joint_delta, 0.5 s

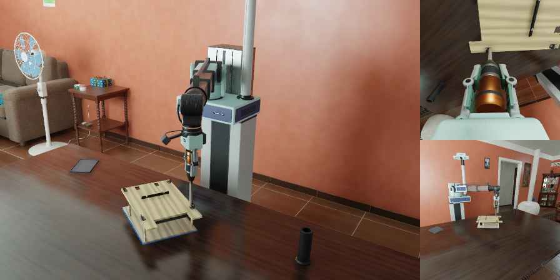R joints -30 93 165 165 0 -93 -120, 731 398 229, 0 0 -100, -50 -87 0, 34. Torso joints 690. Base. Camera 1729 1131 792, -78 -52 -35, -56 83 3

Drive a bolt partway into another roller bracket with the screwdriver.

R516517506506500487771466
